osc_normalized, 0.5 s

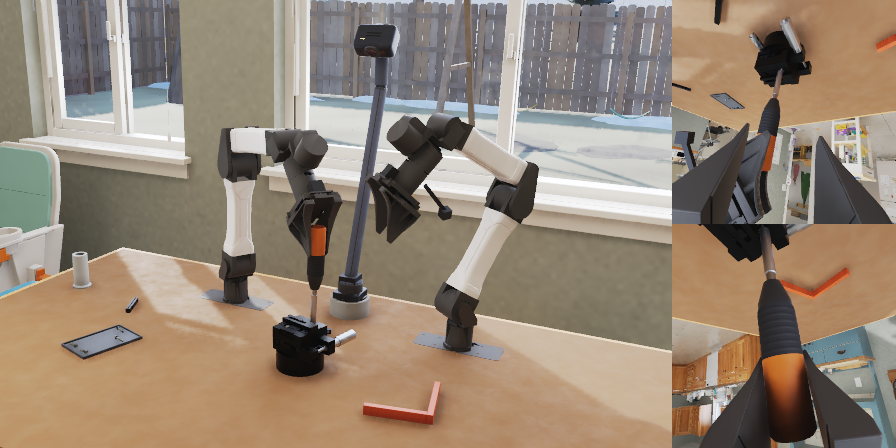R 290 46 258, 44 58 -69, -82 57 -4, 36. L 205 167 291, 43 -50 -76, 75 66 0, 64. Camera 1555 667 728, -87 -40 -28, -42 91 2

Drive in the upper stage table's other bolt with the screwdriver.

[0.003, 0.007, 0.000, -0.011, 0.009, 0.001, 0.31, 0.000, 0.000, 0.000, 0.000, 0.000, 0.000, -0.70]
